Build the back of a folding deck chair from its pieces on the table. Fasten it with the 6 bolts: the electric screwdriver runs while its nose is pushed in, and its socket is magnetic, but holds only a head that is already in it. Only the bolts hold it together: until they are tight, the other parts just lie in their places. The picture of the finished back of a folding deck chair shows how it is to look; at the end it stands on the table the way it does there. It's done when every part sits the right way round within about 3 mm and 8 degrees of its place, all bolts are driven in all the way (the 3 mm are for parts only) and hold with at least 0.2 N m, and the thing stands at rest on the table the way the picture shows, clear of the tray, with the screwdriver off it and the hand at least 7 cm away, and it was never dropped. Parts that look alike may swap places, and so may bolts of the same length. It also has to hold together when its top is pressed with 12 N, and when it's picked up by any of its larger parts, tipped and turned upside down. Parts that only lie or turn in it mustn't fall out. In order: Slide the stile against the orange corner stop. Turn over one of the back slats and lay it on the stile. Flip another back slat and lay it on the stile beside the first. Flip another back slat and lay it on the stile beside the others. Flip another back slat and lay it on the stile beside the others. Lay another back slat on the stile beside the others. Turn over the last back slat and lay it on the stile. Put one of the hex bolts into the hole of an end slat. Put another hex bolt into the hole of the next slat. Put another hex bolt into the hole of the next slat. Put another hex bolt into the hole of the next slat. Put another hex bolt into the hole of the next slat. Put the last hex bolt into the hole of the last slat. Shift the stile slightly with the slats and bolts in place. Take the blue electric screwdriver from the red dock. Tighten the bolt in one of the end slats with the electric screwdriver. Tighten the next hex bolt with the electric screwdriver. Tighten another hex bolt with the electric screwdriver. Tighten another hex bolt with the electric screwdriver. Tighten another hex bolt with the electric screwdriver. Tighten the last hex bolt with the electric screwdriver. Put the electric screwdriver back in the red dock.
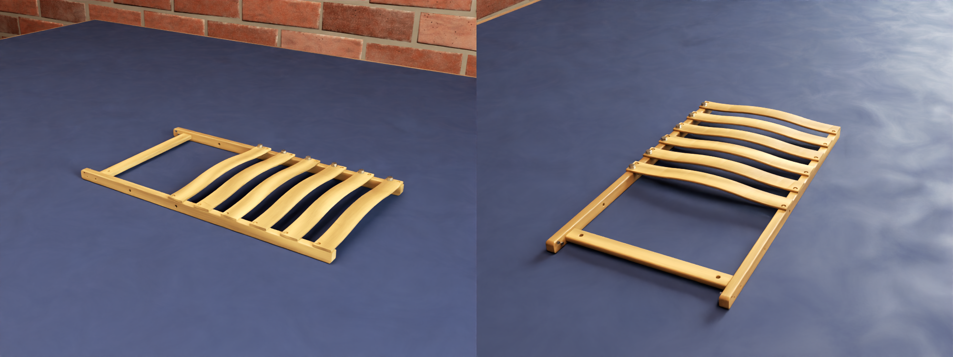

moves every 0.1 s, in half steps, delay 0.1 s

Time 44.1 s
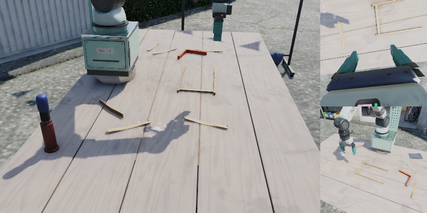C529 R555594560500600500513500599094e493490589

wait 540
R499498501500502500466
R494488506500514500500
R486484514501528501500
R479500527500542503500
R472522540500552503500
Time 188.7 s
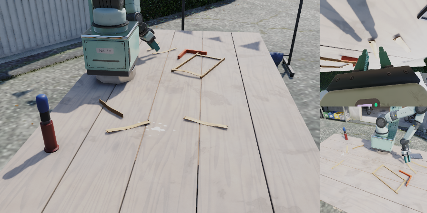C529 R493653696550580534443500582032e456526692

hold
hold
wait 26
R500506500
R499516499
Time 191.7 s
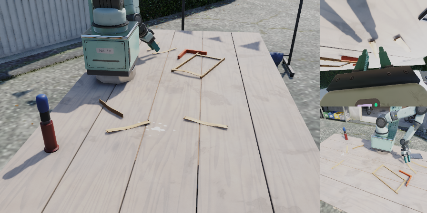C529 R493653696551579535443500582032e455527693

R499522499
R500522500
R501514501
hold
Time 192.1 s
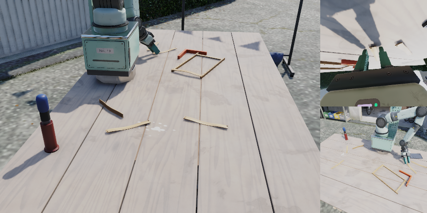C529 R493657696551579535443500583032e456532695

hold
R500500500500500500495
hold
hold
R500500500500500500495
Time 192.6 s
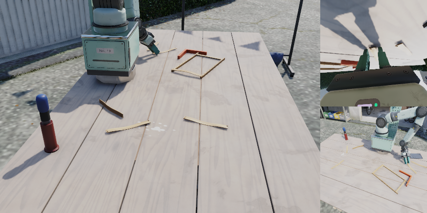C529 R493657696551579535444500583027e456532695

hold
R500500500500500500495
hold
R500500500500500500495
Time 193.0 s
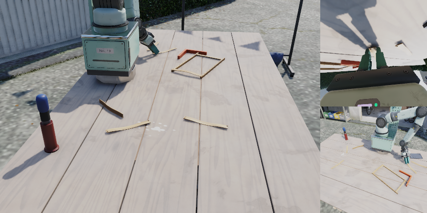C529 R493657696551579535444500583018e456532695

hold
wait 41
R500498500499500501500
R499484499496498504500
R499466496490494507500
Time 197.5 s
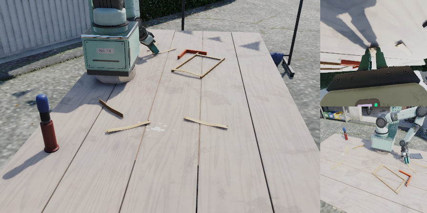C529 R493657696551579534443500582018e456532695

R503450489482492513500
R506442480476490518500
R510436476472488520500
R510438473470486521500
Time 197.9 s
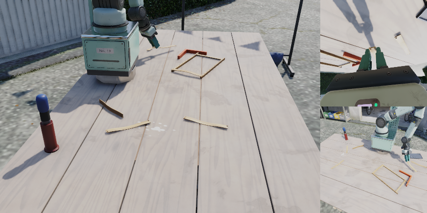C529 R494646693540588526438505578018e459517687

R511438472468486521500
R511442469469488520500
R508448469469488520500
R508454469468488521500
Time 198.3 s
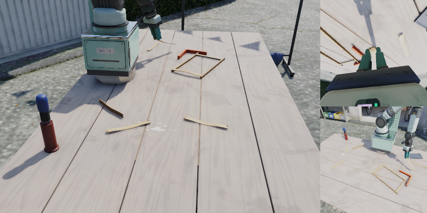C529 R496634687525596509429512570018e461500673

R510456470466488520500
R510456470466490520500
R510460470466490520500
R513464473468490521500
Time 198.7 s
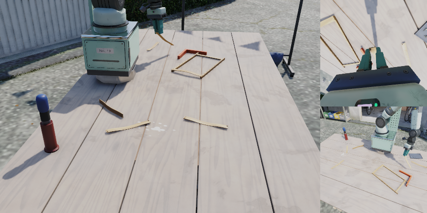C529 R498624680511599487422516560018e462494666

R513468473466490520500
R510472473466490520500
R510476473466490520500
R510480473466490520500
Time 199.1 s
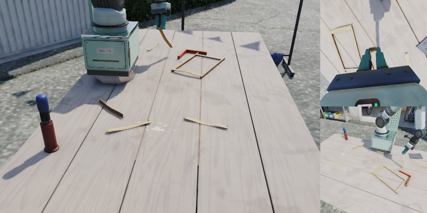C529 R500618675498593464415518550018e465495666

R511482474466490520500
R510484473466492520500
R511488474466492520500
R510494476468492519500
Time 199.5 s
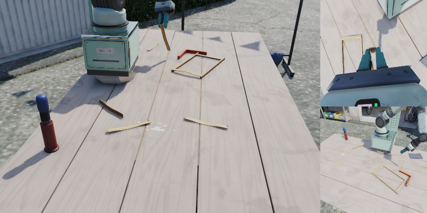C529 R502614669489581442410516540018e470501671

R508500477466494520500
R507502479466494520500
R508506480466494520500
R508510483466494520500
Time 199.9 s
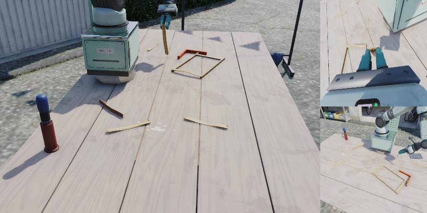C529 R504614665482562424406511532018e475511677

R510516487466494520500
R510522493468494521500
R513532504468494521500e520596537
R513540521472496517500
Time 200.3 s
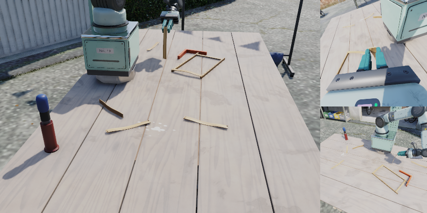C529 R506617663477539411404504526018e481526685

R517546551484498510500
R523546579503498503500
R523536585520500497500
R519526581532500493500
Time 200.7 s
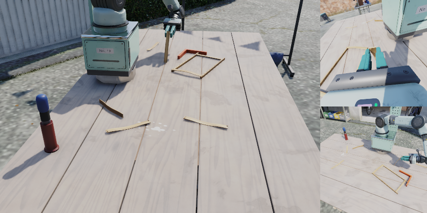C529 R510626675477532408403500524018e484546690

R517522571538500490500
R517524571541500487500
R519526566540500489500
R519528566541500490500
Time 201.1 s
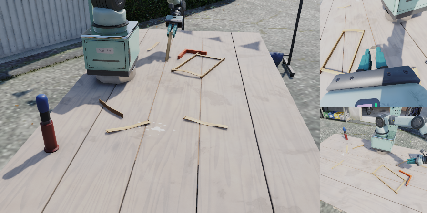C529 R514631690480556420403500525018e485547690

R519528564541500490500
R517528562540500489500
R516530558538500490500
R513534555540500491500e499480496
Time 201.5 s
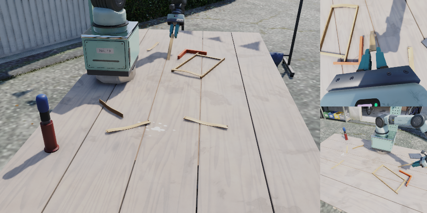C529 R518638703485577438403500524018e486543688

R513538549541500490500
R512540548540500489500
R511542542540500489500
R511544540541500490500
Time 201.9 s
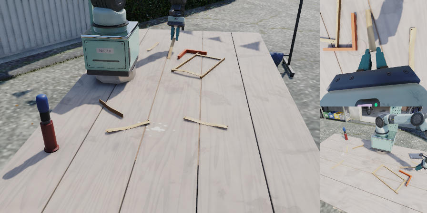C529 R520646714491592462403500524018e486540687

R511546534538500490500
R509546531537500491500
R506540523532500493500
R504532513525500494500
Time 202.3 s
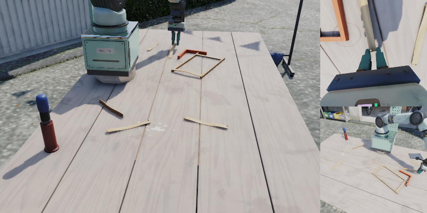C529 R522655720497599488403500524018e489537684

R501524507517500494500
R500516503511500497500
R500508500507500499500
hold
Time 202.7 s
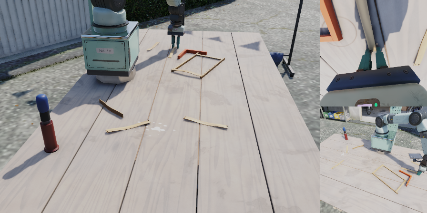C529 R522660722500600499403500525018e492536683

R500502500
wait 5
R500502500500500500517
R499500499
R499500493
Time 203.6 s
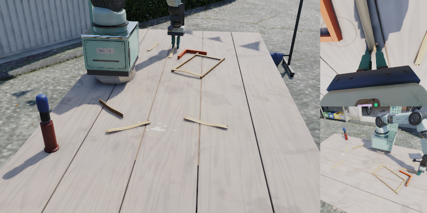C529 R522660722500600500403500525017e492536682

R493496476
R488494455
R486494438
R483494429
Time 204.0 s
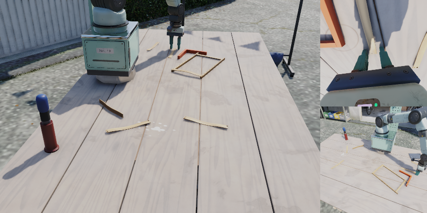C529 R521659717500600500403500525034e493533681

R480496427
R477498429
R481504442
R487506456
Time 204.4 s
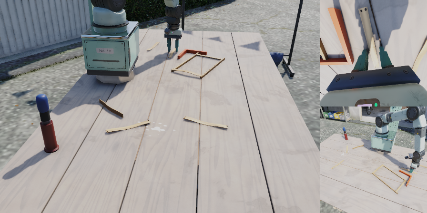C529 R517658702500600500403500524034e495526675

R491504477
hold
hold
R501500501500500500496
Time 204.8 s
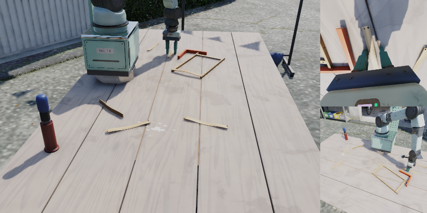C529 R515659696500600500403500525034e496524674

hold
hold
R500500500499500501496
hold
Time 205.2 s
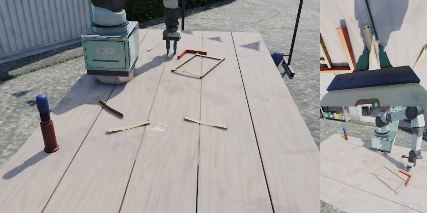C529 R515659696500600500403500525027e496524674

R500500500500500500496
hold
R500500500500500500496
hold
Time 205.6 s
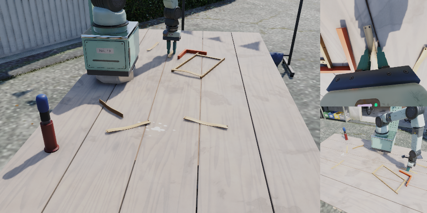C529 R515659696500600500403500525019e496524674

R500500500500500500496
hold
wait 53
R501486496500494500500
R504466487500486500500
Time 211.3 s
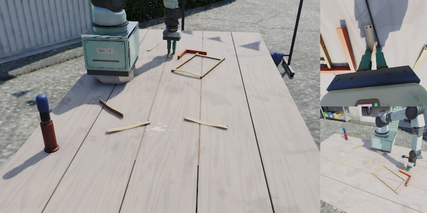C529 R515659696500600500403500525018e496524674

R511452466500472500500
R520456441500460503500
R531466418499452504500
R535478405499452504500
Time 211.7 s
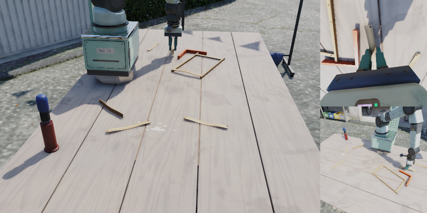C529 R518651689499600500400499506018e498517666

R538484397499452501500
R538488394500454500500
R536490395501456501500
R536496395501456501500
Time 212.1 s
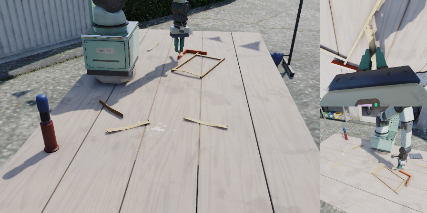C529 R525647669498600499404498472018e507512649

R534500398500456500500
R532502399500456500500
R532504399501456499500
R534506404501456499500
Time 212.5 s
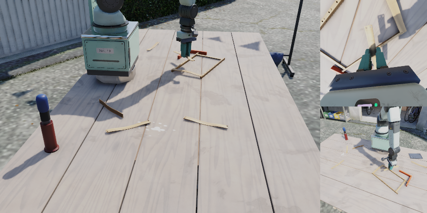C529 R533647647498600499418497443018e515511630

R529510411500456497500
R522516424500460497500
R512524442500468497500
R507530467501480499500
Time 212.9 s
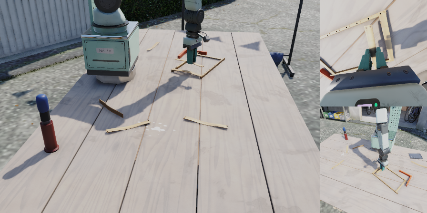C529 R538649628499600499440499420018e519512614

R504524487501490499500
R503512497500496500500
hold
hold
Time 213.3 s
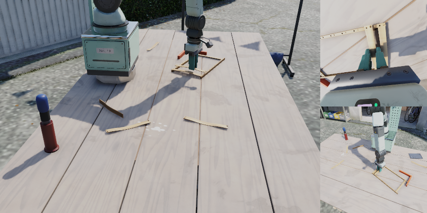C529 R540654624500600500448500414018e521516612

hold
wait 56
R499502501
R497508503
R499514501
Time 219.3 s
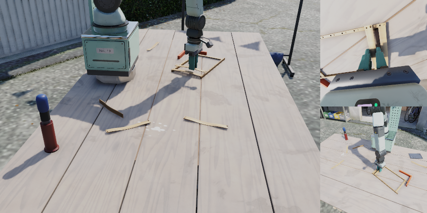C529 R540654624500600500448500414018e521516612

R500512500
R500508500
R501504499
hold
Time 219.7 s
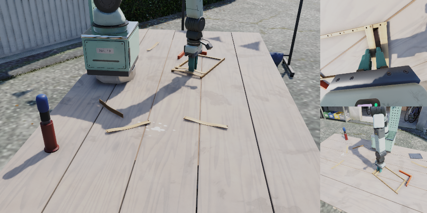C529 R539656624500600500448500414018e522518613

R501502499
R503502500
R501502501
R500502503
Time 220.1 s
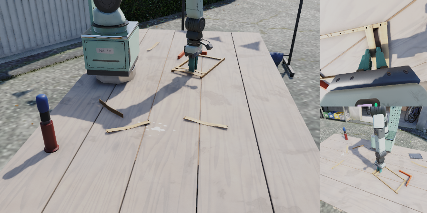C529 R539656624499600500448500414018e523518613

R499502501
R497502500
hold
R500502500
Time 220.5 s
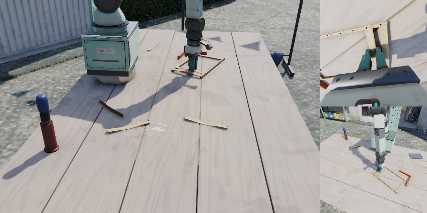C529 R539656625500600500448500414018e523518614

hold
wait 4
Re500502492
hold
hold
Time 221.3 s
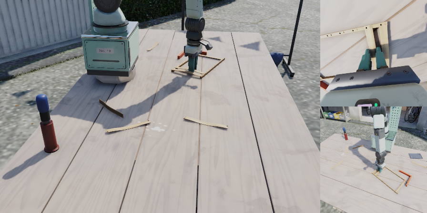C529 R539656625500600500448500414018e523519613

hold
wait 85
R501500499500500500515
R501500499500500500505
hold
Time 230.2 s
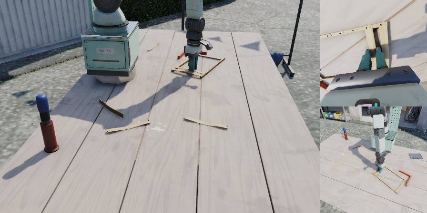C529 R539656624500600500448500414020e523519613

hold
R499496501
R496480507500504497500
R489464517501512496500
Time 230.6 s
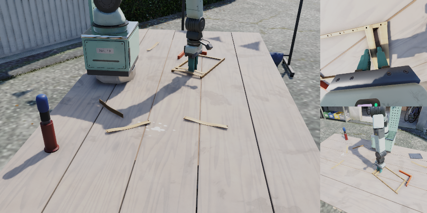C529 R539656625500600500448500415023e523519613

R473462541501526493500
R458470565500538492509
R447478585504542490500
R440484592507542490500
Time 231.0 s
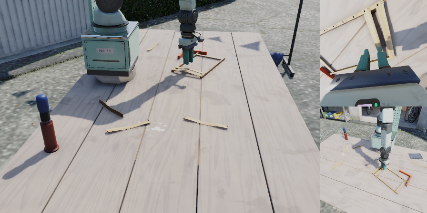C529 R533649635505600500432504427031e516511626

R437490592510540490500
R437492592513540493500
R437494592517540494500
R434492592518538496500
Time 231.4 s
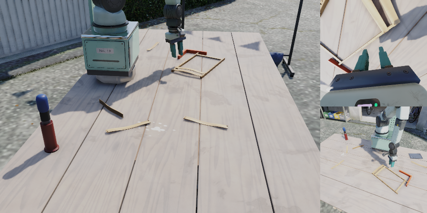C529 R520646654513599506414514451032e503508650

R434490592521538496500
R437492592524538498500
R434498598527536501500
R435502596528536503500
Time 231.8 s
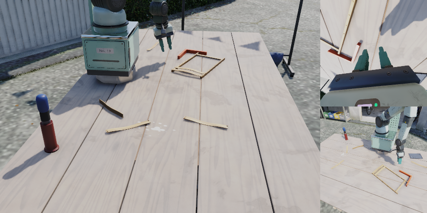C529 R506645673518597517404521480032e491506663

R433504602534536506500
R437506601537534506500
R441510596540534508500
R447514594541534513500
